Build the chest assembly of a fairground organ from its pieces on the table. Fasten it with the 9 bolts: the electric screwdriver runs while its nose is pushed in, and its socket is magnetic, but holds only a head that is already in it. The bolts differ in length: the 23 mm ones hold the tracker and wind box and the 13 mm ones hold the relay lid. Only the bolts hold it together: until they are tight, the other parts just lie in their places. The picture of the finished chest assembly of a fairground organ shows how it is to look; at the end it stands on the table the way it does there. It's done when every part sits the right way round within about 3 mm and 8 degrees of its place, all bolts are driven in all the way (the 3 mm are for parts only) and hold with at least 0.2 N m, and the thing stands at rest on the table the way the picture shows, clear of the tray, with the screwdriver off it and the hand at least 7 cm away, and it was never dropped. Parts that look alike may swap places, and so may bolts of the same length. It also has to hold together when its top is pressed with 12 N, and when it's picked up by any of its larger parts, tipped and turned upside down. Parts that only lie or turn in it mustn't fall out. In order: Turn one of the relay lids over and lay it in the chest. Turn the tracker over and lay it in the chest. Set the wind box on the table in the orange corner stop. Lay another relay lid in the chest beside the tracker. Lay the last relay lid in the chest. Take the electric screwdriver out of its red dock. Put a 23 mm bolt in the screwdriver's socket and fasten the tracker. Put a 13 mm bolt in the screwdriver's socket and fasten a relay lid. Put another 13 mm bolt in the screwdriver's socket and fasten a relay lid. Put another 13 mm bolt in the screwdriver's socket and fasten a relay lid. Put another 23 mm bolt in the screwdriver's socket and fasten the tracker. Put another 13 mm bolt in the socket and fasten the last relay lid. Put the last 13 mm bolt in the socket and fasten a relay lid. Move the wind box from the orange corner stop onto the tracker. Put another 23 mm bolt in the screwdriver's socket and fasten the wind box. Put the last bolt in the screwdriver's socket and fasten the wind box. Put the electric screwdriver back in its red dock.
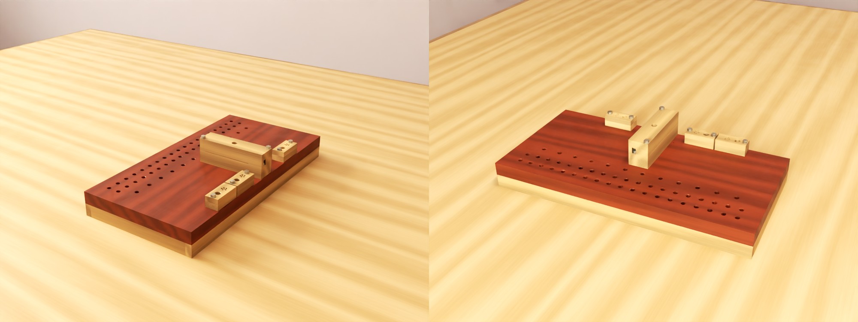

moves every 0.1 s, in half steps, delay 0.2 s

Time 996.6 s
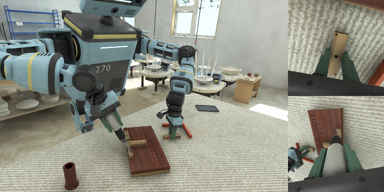C521 R478587387540590515416543467034e380523372 L542632441499600500481500598024e564536503

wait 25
R500496500
R498488500 L500494500
R496478499498500500500e496486501 L498488500
R491456498498500502500 L496476499500494500500
R487432494499500504500 L491466498500488500500e500476500
R482410493497500507500 L489450488500476500500
R477406496498500509500 L481450487500462500500
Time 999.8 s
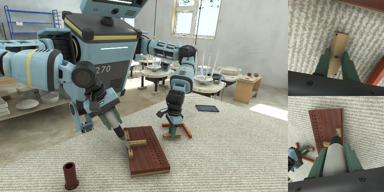C521 R477582387539591515415541467034e379521373 L542630442499600501479499598024e565535503

R464418493496500513500 L473456487500448502500
R450428485493500518500 L472452483500440500500
R429452479490500524500 L468460482500436500500
R411476475488500531500 L468470482500436500500
R407490473488500533500 L468480482500434500500e485486476
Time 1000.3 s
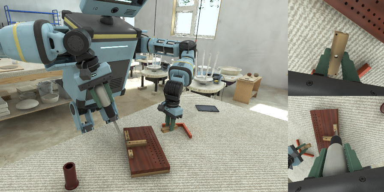C521 R468560385529595511411531466034e376513375 L536617438499600500444500583024e564528501

R416496478489500529500 L470490483500434500500
R436498484492500522500 L468496482500436500500
R459498490495500515500 L468498482500436500500
R481498496 L468498482500434500500
R494498499 L468500480500434500500
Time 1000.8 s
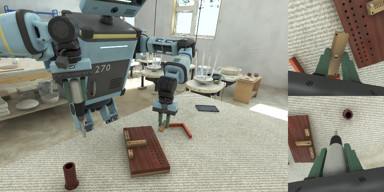C521 R447557379504600501407504464034e368513378 L528612433500600500407500536024e560525495

L469502479500436500500
L472502481500436500500e481498475
L470500483500436500500
L472500481500436500500
R500498500 L469498479498434500500
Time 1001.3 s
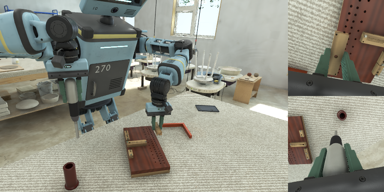C521 R444556378501600500407501464034e367514378 L519612428500600500403500476024e555526488

L468500484500434500500
R500498500500500502500 L470502483500436500500
R500498500 L470504481500436500500
L469504479500434500500
L470504481500436500500
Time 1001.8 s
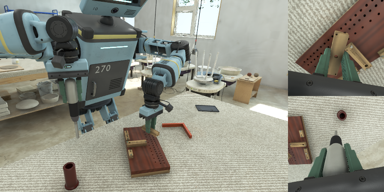C521 R444556378501600500407501464034e368514378 L511612423500600500434500425024e549527482

L468506482500436500500
L466506482500436500500e469502478
L470504483500440500500
L475502485498448500500
L482502491500464500500
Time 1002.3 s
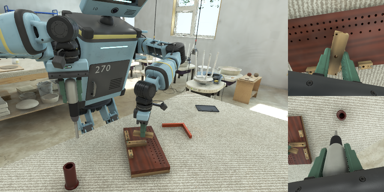C521 R444556378500600500407500464034e368513378 L502614417500600501495501400024e541529475

L489498494500478500500
L493500497500490500500
L498500500
hold
hold
